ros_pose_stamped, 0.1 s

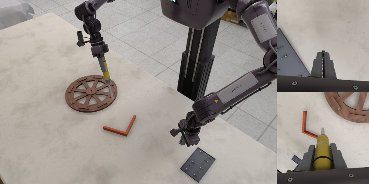R 436 -206 1009, 13 43 -90, -68 -62 -39, 29. L 391 282 821, 0 -18 -98, -46 -87 16, 2. Base. Camera 950 569 1739, -50 -51 -70, -71 70 -1
right_pose: {position: {x: 0.4359, y: -0.2059, z: 1.0086}, orientation: {x: -0.900, y: 0.372, z: 0.023, w: 0.227}}
right_gripper: {position: 0.0295}
left_pose: {position: {x: 0.3910, y: 0.2822, z: 0.8213}, orientation: {x: 0.967, y: -0.237, z: 0.020, w: 0.088}}
left_gripper: {position: 0.0016}
base: {forward: 0.0000, left: 0.0000, turn_left: 0.000}

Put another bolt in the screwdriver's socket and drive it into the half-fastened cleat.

right_pose: {position: {x: 0.4344, y: -0.2074, z: 1.0129}, orientation: {x: -0.922, y: 0.314, z: 0.008, w: 0.227}}
right_gripper: {position: 0.0001}
left_pose: {position: {x: 0.4009, y: 0.2311, z: 0.8323}, orientation: {x: 0.938, y: -0.316, z: 0.040, w: 0.136}}
left_gripper: {position: 0.0003}
base: {forward: 0.0000, left: 0.0001, turn_left: 0.000}
